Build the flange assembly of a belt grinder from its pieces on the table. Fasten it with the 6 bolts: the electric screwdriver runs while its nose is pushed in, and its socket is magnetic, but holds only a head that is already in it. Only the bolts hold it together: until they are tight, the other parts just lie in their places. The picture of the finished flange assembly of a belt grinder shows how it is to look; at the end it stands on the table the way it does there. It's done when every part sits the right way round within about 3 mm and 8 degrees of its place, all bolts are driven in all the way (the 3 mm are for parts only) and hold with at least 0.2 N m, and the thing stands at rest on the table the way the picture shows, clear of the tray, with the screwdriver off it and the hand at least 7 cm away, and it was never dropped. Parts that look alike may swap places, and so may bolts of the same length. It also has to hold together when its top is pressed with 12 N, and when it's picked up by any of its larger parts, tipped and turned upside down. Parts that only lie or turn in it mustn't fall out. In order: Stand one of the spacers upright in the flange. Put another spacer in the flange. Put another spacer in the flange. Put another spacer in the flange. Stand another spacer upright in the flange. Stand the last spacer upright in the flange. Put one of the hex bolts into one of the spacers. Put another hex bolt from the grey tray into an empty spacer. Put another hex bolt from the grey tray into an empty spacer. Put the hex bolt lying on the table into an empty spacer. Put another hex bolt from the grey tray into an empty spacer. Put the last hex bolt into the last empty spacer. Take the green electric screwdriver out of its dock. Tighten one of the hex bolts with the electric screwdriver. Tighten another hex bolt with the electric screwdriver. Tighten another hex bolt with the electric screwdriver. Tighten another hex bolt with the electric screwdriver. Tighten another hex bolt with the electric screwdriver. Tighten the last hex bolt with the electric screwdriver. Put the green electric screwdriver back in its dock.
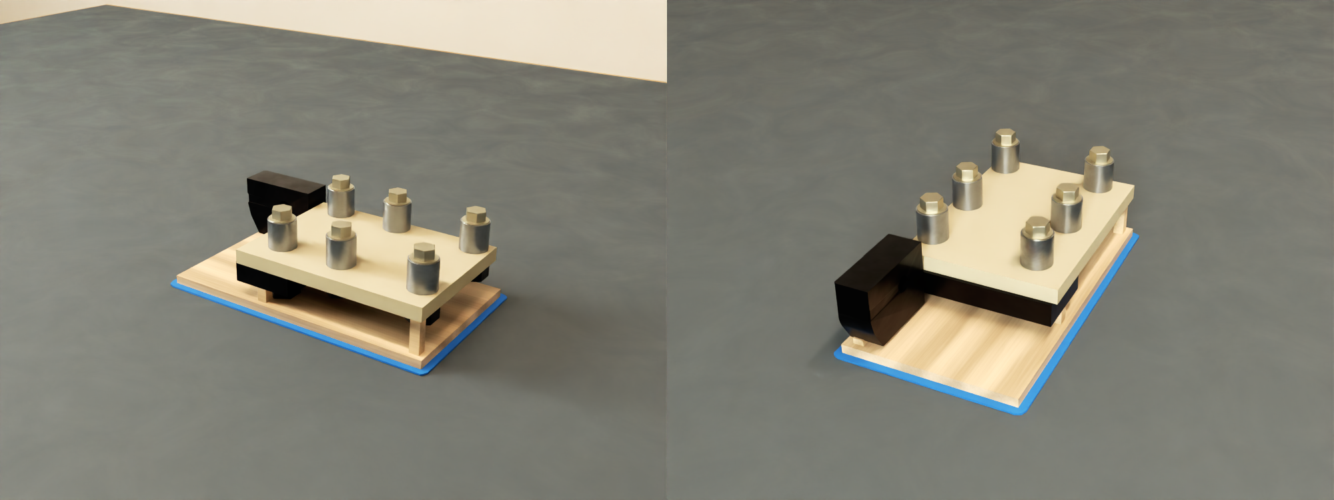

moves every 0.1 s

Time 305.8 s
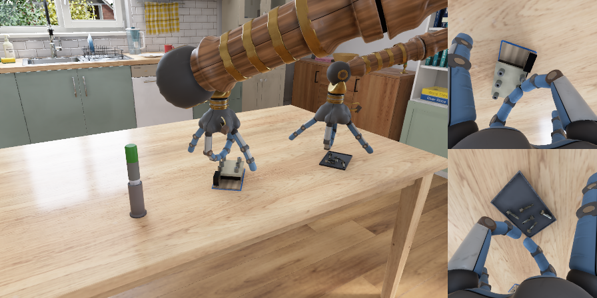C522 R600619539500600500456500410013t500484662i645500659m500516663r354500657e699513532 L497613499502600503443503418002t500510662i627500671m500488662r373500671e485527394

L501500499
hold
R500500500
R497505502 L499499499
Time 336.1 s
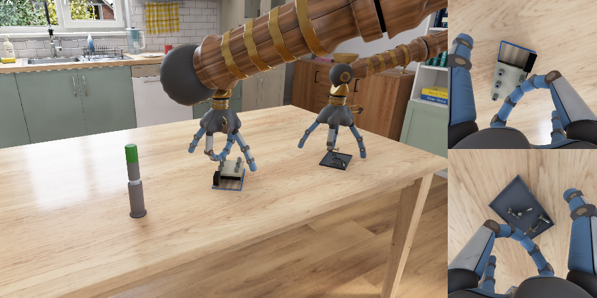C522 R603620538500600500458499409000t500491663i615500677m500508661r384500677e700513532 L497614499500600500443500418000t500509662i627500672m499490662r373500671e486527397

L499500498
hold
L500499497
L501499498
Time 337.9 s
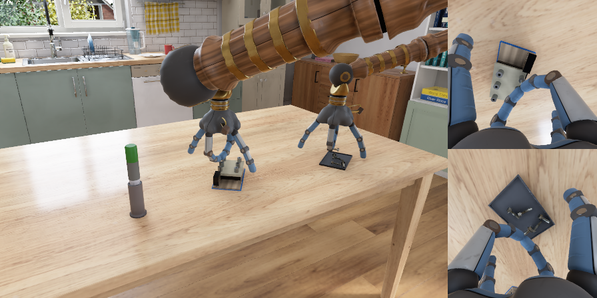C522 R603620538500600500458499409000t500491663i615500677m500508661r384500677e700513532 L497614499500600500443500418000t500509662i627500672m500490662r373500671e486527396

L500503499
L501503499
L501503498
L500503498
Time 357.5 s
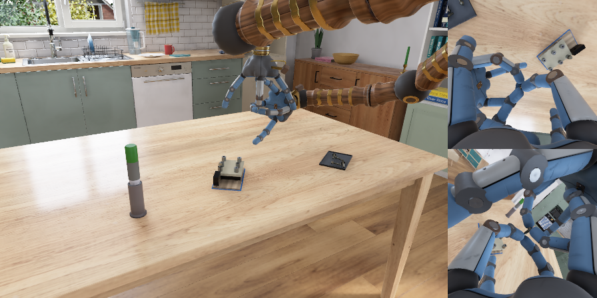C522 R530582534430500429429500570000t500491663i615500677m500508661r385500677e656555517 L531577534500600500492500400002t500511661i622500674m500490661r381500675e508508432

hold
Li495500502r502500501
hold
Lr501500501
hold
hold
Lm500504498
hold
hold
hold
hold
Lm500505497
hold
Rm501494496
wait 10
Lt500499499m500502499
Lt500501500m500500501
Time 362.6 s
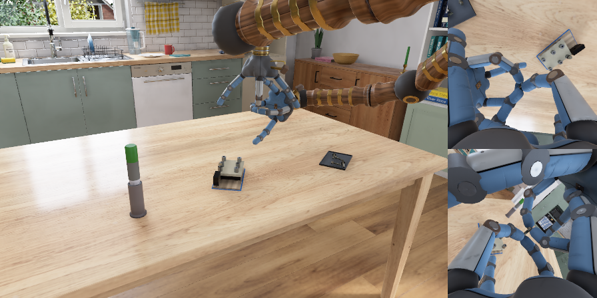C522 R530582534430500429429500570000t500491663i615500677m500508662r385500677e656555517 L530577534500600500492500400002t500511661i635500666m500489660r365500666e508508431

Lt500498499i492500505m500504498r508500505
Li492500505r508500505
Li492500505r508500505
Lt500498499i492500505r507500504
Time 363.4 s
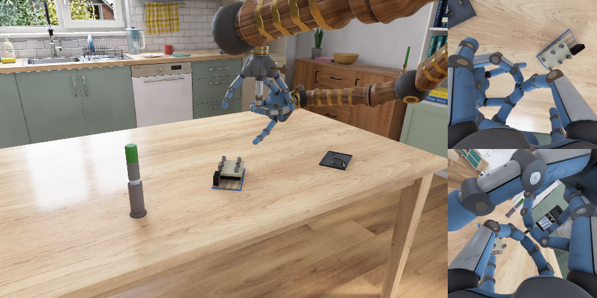C522 R530582534430500429429500570000t500491663i615500677m500508662r385500677e656555517 L530577534500600500492500400001t500510661i619500675m500490660r382500676e508508431

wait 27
Lm500504498
hold
hold
hold
hold
Lt500497499
hold
hold
Lm501505497
hold
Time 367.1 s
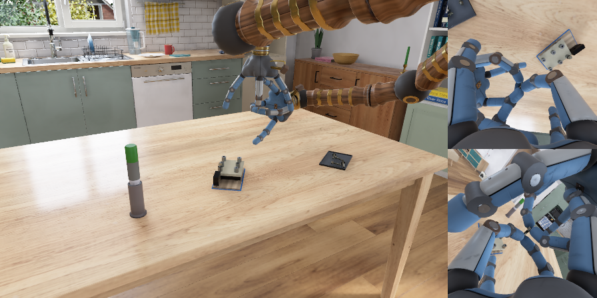C522 R530582534430500429429500570000t500491663i615500677m500508662r385500677e656555517 L530577534500600500492500400001t500510661i616500677m500490661r384500677e508508431

hold
hold
Lt500497498m500505497
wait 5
Rm500495496
R500499498t500502498m500497498 L500498499
R500500498t500499500m500501500 L500497499
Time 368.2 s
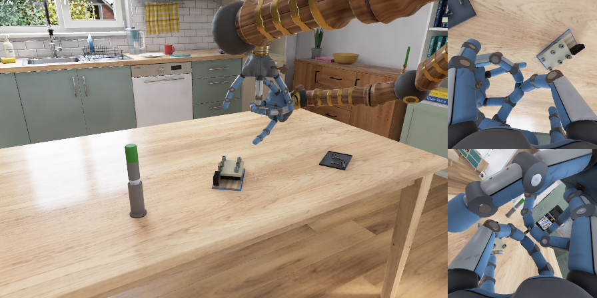C522 R530582534429500429429500571000t500491663i615500677m500508662r385500677e656555517 L530577534500600500492500400000t500510661i616500677m500490661r384500677e508508431

R500503498 L501494499
R500507499t500498500m500502500 L500490499
R505506503t500497500m500503500 L498486496e499491502
R511503509t500499500i502500499m500501500r498500499 L495483492
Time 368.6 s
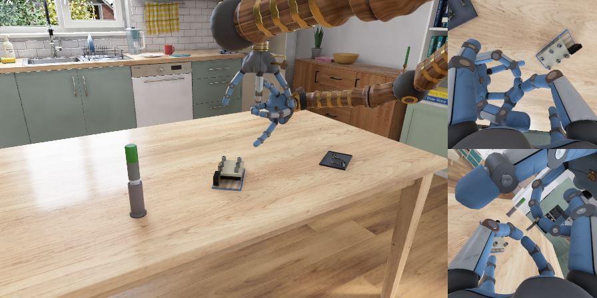C522 R531584536430500429429500570002t500488663i615500677m500510662r385500677e655555516 L530572534499600500492500400000t500510661i616500677m500491661r385500677e507506431

R519501513501501499500t500495500i515500492m500506501r484500491e503492506 L488486485
R525501515503501497500i521500489m500506501r481500489 L479493477500501499500
R527501509506503493500i518500490r480500488 L474502473499504499500
R526502499510504489500i515500489r483500488e540507494 L474510473499507499500
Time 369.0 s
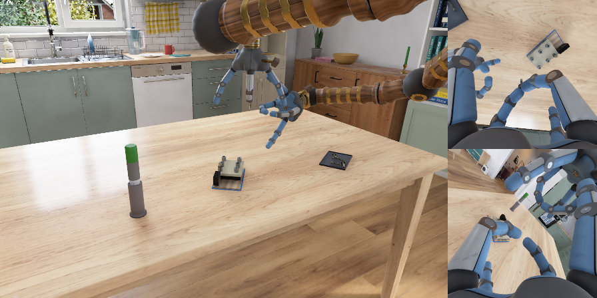C522 R542586541427510432432501573012t500484663i635500667m500516663r365500666e663553518 L521571525500600500488500401000t500510661i616500677m500491661r385500677e499506423

R527502492513506486500i511500491r488500491e544514485 L477516476500511500500e484509481
R528502490514507484500i510500492r492500493e545510484 L480522481500516500500
R529503488515507483500 L483526486499519500500
R531506486515508480500r498500498 L483532487499521500500
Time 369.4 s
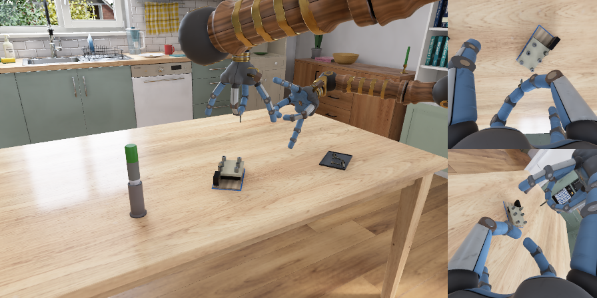C522 R554589537427541446440500580013t500484663i646500658m500516663r355500658e685558511 L513582517500600500464500407000t500510661i616500677m500491661r384500677e492511415

R533506486515509478500 L482535486500523500500
R533507487514510478500 L482537485501524500500e495514487
R534510487513511478500 L482536485501524500500
R534512488511512478500 L483532486500523500500
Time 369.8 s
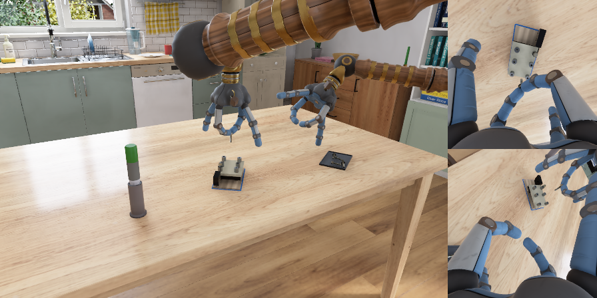C522 R569595533439573470455499589013t500484663i646500658m500516663r354500658e705549510 L505598511501600500433500426000t500510661i616500677m500491661r385500677e490517409

R535515489509513478500e523475507 L485529487500520500500
R535518491507514479500 L488522490501515501500
R536520492506515480500 L492515492500510501500
R536520494505517481500 L495507495500505500500
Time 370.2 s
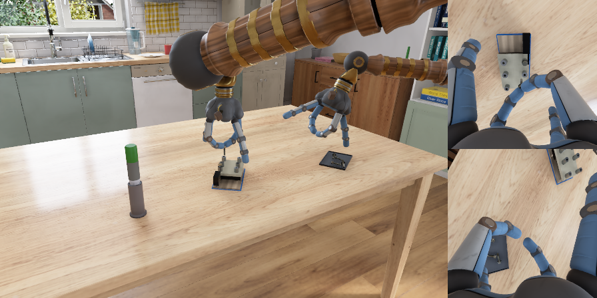C522 R586604530459591490477500597013t500484663i646500658m500516663r354500658e715541510 L500607508500600499419500442000t500510661i616500677m500491661r385500677e489521405

R536519495504517482500
R536520496502517481500e498493506
R535522496500517481500
R531521496500516482500
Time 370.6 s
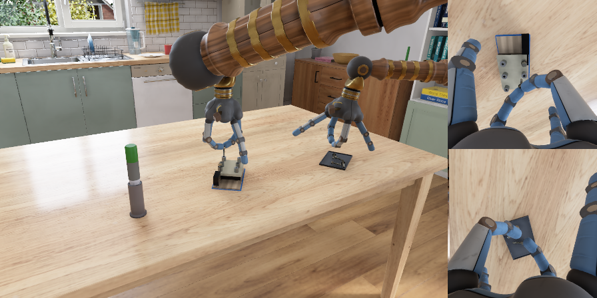C522 R602613530483599501503500600013t500484663i646500658m500516663r354500658e717539511 L500607508500600499419500442000t500510661i616500677m500491661r385500677e489522405

R527518496499514484500
R521513496498510488500
R514508496499507491500
R508504497499504495500
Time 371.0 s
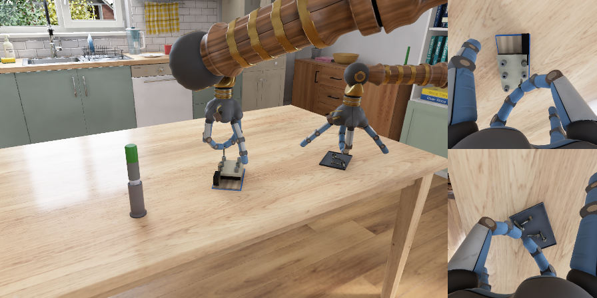C522 R611618529499600501517499599013t500484663i646500658m500516663r354500658e714540511 L500607508500600499419500442000t500510661i616500677m500491661r385500677e489522405

hold
R500499499500500499500
hold
hold
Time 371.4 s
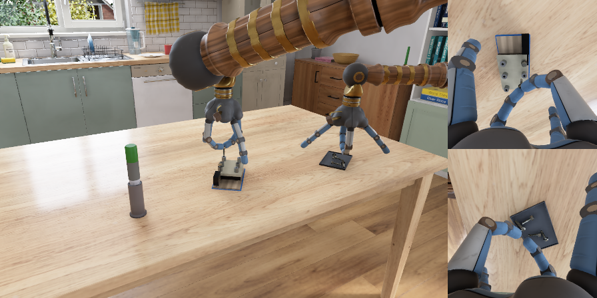C522 R611619529500600500517500598013t500484663i646500658m500516663r354500658e714540512 L500607508500600499419500442000t500510661i616500677m500491661r385500677e489522405

hold
hold
hold
hold
hold
hold
hold
hold
hold
hold
Lm500505496
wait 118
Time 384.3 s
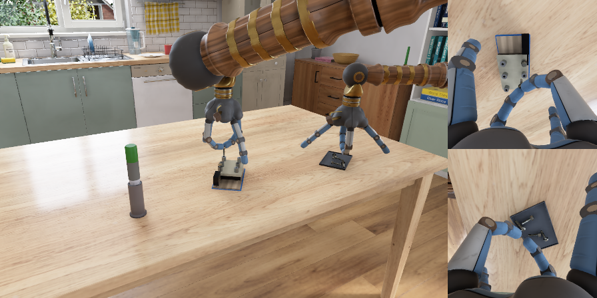C522 R611619529500600500517500598013t500484663i646500658m500516663r354500658e714540512 L500607508500600499419500442000t500510661i616500677m500491661r385500677e489522405

R501498502500498500500 L501495499501500500500
R502496506500494500500e499491507 L501489499502499500500
R504492511500489500500 L506490501502497500500
R506488516500485500500 L513496503502496499500e503499505
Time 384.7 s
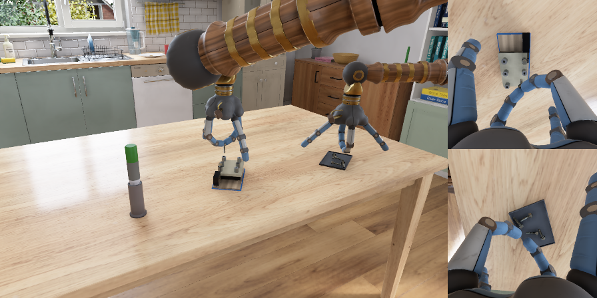C522 R612617532500600500508500600013t500484663i646500658m500516663r354500658e714536514 L501604508500600501420501440000t500510661i616500677m500491661r385500677e488521404

R507486522500480500500 L524502505502495498500
R509484527500477500500 L532505506503493498500
R509483528500475500500 L541508508503491498500
R509482529500475500500e501471514 L546508509504490498500e513513510
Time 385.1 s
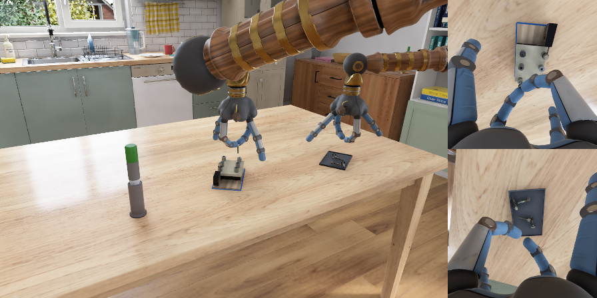C522 R615611543501600500475500597013t500484663i646500658m500516663r354500658e716525519 L514606512502600505427505432000t500510661i616500677m500491661r385500677e491524406

R509483529500475500500 L548509509504491497500
R508484529500475500500 L547510509504491497500
R506485526500478500500 L547510509504490496500
R506486521500481500500 L547509510505490496500e518513511
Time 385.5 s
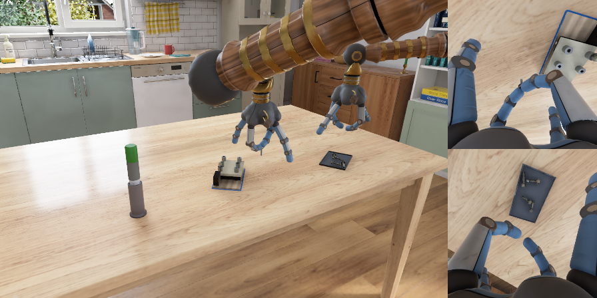C522 R618604556500600500441500581013t500484663i646500658m500516663r354500658e716514524 L535611517506599511438512422000t500510661i616500677m500491661r385500677e498531410

R506489515501486500500 L547509510505490497500
R505492510501491500500 L548509508504491497500
R503496505500495500500 L546509507504491496500
L541508508504492496500
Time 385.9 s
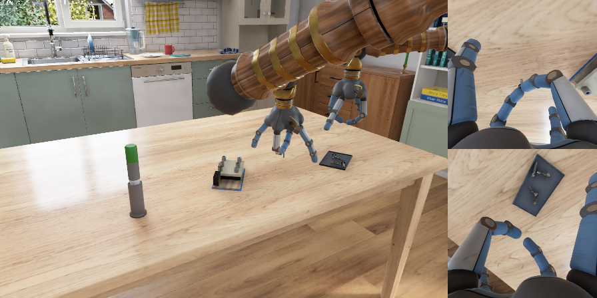C522 R620601561500600500429500570013t500484663i646500658m500516663r354500658e716510525 L556615522508598518451520415000t500510661i616500677m500491661r385500677e506537415

L532508507503493497500e516508510
L524507505502495498500
R500498499 L515507503502497498500
L508509500
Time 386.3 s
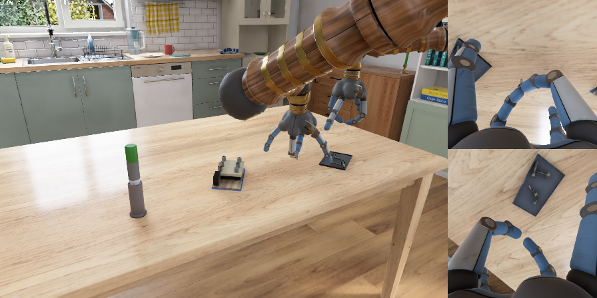C522 R620601561500600500429500570013t500484663i646500658m500516663r354500658e716511525 L567619525510597521459524412000t500510661i616500677m500491661r385500677e512540418

L502509499
L500510499
L500510499
L501509498m500505497
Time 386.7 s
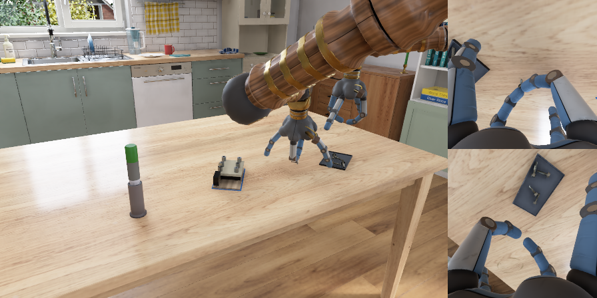C522 R620601561500600500429500571013t500484663i646500658m500516663r354500658e716510525 L568623525510597522459524412000t500510661i616500677m500491661r385500677e513543417

L500505498t500499499m500502498
Lt500501500m500499500
L499499499
L500499499t500502500m500498500
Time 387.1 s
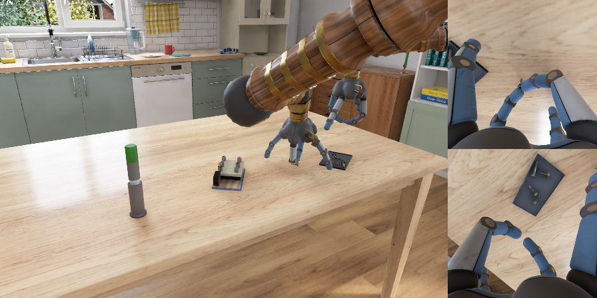C522 R620601561500600500429500571013t500484663i646500658m500516663r354500658e716510525 L568626525510597522459524412001t500511661i616500677m500490661r385500677e514543417

Lt500503500m500497500
Lt500505500m500495500
Lt500510501i515500492m500490501r485500492
Lt500511501i520500488m500488501r480500489
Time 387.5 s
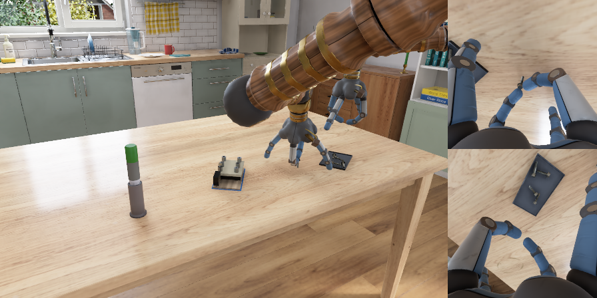C522 R620601561500600500429500571013t500484663i646500658m500516663r354500658e716510525 L568626525510597522459524412011t500516662i618500676m500485661r382500676e514543417

Li521500487m500490502r476500485
Li516500489r484500489
Li512500491r489500491
Lt500501500m500498500r493500494
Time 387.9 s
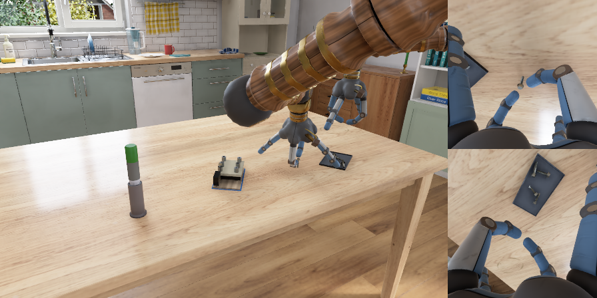C522 R620601561500600500429500571013t500484663i646500658m500516663r354500658e716510525 L568626525510597522459524412029t500524662i642500661m500476663r359500662e514543417

Lt500507500i504500497m500493500
Lt500508500i503500497m500492500
Li502500498
hold
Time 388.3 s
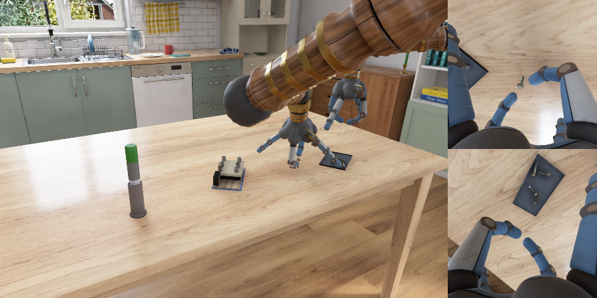C522 R620601561500600500429500571013t500484663i646500658m500516663r354500658e716510525 L568626525510597522459524412043t500532662i645500658m500469663r355500658e514543417

hold
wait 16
Lm500501500
L496497496500499500500t500495500m500507500
L489494492499498500500t500490500m500512500
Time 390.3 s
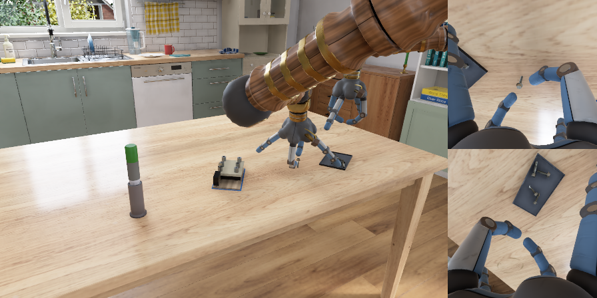C522 R620601561500600500429500571013t500484663i646500658m500516663r354500658e716510525 L566625524510597522460524412040t500530662i646500658m500471663r355500658e513543416

L480490487498498500500
L472486482498497501500t500495501m500505500e481493488
L465483477497496501500t500501500m500501499
L460480473496495500500t500497498i498500502m500505497r502500502
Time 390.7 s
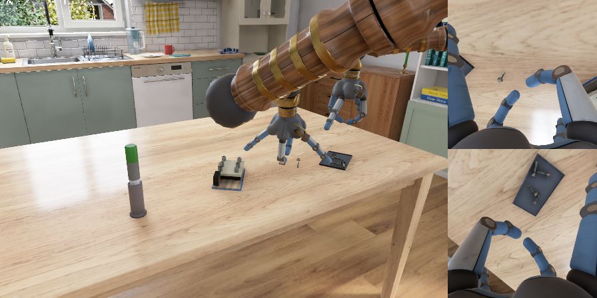C522 R620601561500600500429500571013t500484663i646500658m500516663r354500658e716510525 L553619516508598519464521409026t500524663i646500658m500478663r355500658e505542409

L457479472496495500500t500494496i493500506m500509494r508500506e475492478
L456478472496495501500t500491495m500513492
L456478472495495501500t500494497i492500506m500509495r508500506
L457478472495495500500t500503504i505500495m500494505r493500494e479488479
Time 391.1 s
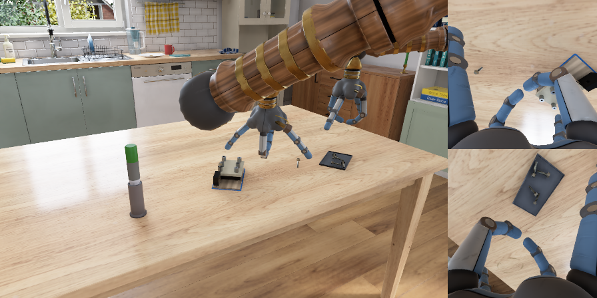C522 R620601561500600500429500571013t500484663i646500658m500516663r354500658e716511525 L534610504506599514471516405006t500515658i638500664m500490656r363500664e494539398

L457480473495496500500t500505505m500490507r492500494
L457481473496496501500r492500494
L457482473496495501500e482488480
Re498498502 L457481472495495501500
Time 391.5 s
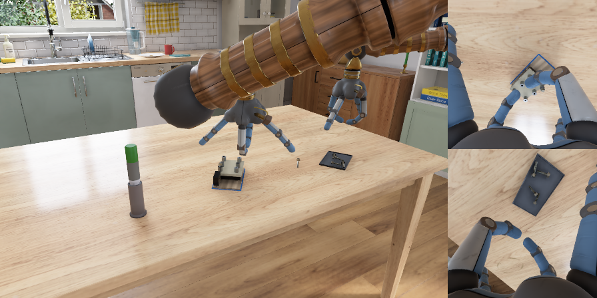C522 R620601561500600500429500571013t500484663i646500658m500516663r354500658e716511525 L515602492504599510478510403021t500521663i645500657m500480663r354500657e485534386

L457480472495495501500
L458479473496495501500
L458480473496495502500
L458480473496495502500e487484482
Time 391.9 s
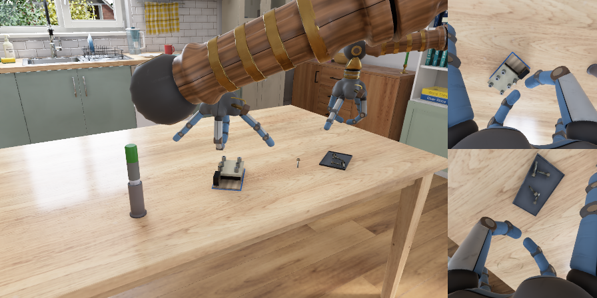C522 R620601561500600500429500571013t500484663i646500658m500516663r354500658e716510525 L497593481502600504485505401022t500521663i646500657m500479663r354500658e478529376

L461481475496495501500
L466482478497496501500
L475487484498497501500
L483490489498498501500
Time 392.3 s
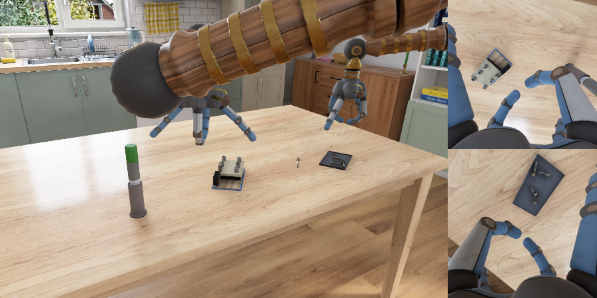C522 R620601561500600500429500571013t500484663i646500658m500516663r354500658e716510525 L484587472500600501491501400022t500521663i646500657m500479663r354500658e474524368

L491494494
L497497497499499500500
hold
hold
L500500498
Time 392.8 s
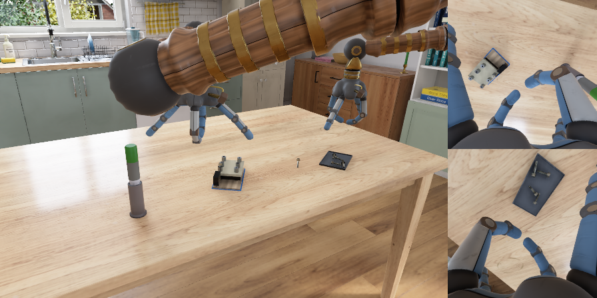C522 R620601561500600500429500571013t500484663i646500658m500516663r354500658e716510525 L482586471500600500492500400022t500521663i646500657m500479663r354500658e473523367

hold
hold
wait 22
R497500496
R491502492500498500500
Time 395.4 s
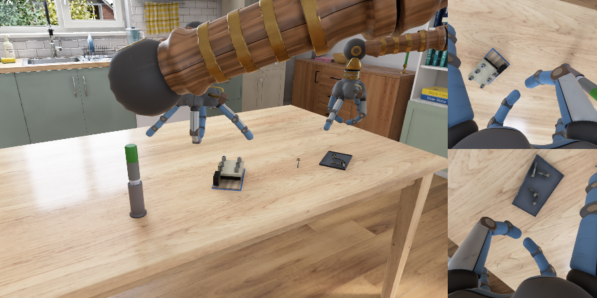C522 R619601561500600500429500570013t500484663i646500658m500516663r354500658e716510525 L482586471500600500492500400022t500521663i646500657m500479663r354500658e473523367

R484504487500496500500
R477506483501495500500
R470509479501494500500e476508510
R464512476500493500500
